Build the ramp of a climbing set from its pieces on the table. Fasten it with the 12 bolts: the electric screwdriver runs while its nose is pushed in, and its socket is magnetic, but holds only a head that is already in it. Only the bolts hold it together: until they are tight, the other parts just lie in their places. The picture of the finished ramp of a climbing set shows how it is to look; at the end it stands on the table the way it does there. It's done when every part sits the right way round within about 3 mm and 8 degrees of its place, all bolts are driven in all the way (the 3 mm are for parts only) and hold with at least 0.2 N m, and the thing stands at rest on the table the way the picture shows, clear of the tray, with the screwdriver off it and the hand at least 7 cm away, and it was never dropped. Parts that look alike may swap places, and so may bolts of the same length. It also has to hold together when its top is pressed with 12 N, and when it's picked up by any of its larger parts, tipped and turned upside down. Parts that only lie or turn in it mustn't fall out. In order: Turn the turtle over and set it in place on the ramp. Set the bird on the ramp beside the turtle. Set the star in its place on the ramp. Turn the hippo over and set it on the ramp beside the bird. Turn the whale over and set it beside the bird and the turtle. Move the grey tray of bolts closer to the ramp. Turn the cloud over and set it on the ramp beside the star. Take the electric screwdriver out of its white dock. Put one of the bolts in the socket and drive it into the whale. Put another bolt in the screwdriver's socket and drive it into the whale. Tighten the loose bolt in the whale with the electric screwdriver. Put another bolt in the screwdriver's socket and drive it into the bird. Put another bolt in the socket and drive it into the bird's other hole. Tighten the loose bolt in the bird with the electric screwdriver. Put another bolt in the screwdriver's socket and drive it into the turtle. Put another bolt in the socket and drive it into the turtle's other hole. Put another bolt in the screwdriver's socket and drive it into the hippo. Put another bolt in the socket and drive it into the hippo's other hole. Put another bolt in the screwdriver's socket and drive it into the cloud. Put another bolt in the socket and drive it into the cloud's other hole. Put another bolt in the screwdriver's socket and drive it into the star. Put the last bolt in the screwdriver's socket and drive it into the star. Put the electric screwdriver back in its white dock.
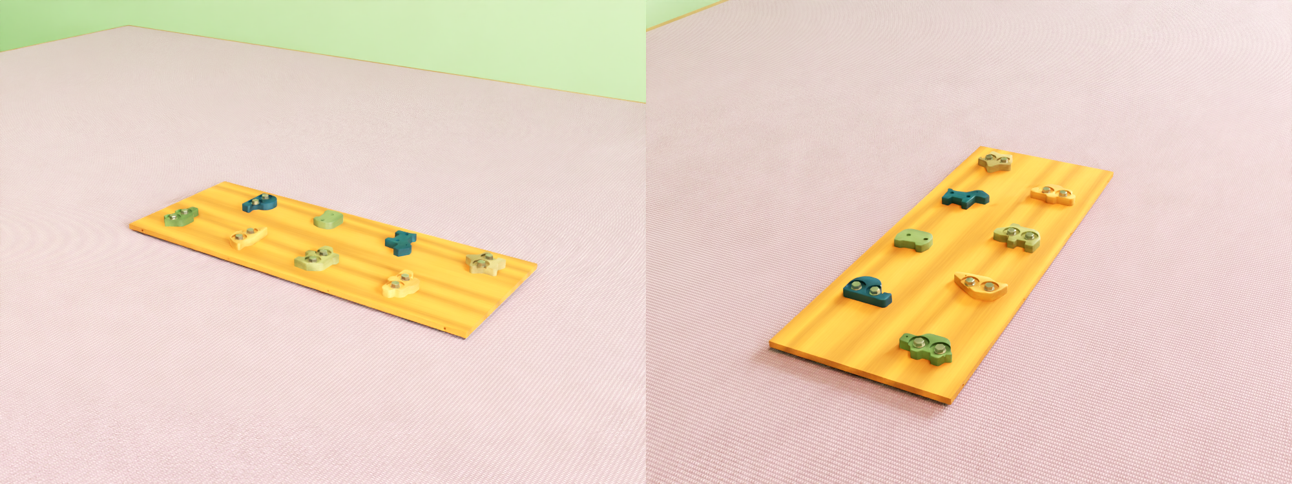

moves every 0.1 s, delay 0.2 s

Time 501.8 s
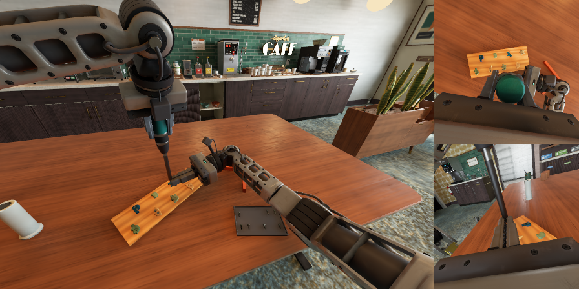C531 R465582334414509450450500587003e552580301 L465542335479591535586500550033e414507282 E490531

hold
hold
hold
hold
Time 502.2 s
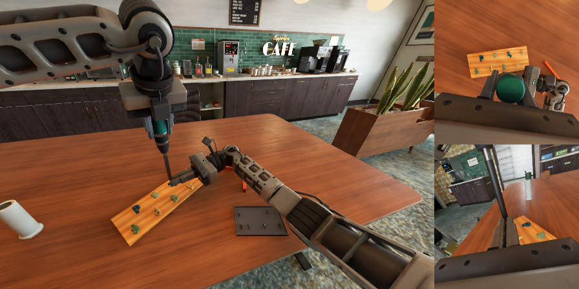C531 R465582333414509450450500587003e552580301 L464542336479591535586500551033e414507282 E490531

hold
hold
hold
hold
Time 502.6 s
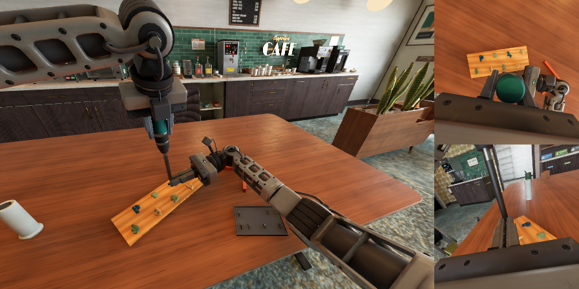C531 R465582333414509450450500587003e552580301 L465542336480591535586500550033e414507282 E490531

hold
hold
hold
hold
